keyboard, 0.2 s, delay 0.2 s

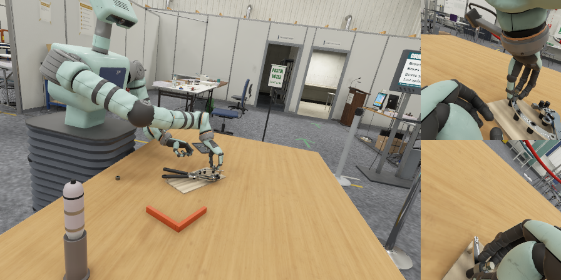R 73 410 934, 0 100 0, 74 0 -67, 12, tips 13 26 105, 20 51 106, 5 52 106. L -49 396 961, 47 50 -72, -84 0 -55, 5, tips 15 -27 90, 15 -52 91, 5 -37 62. Base. Camera 449, 4 30 95, 99 -14 0

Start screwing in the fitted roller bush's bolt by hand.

R> f1 w2 x2 L> x1
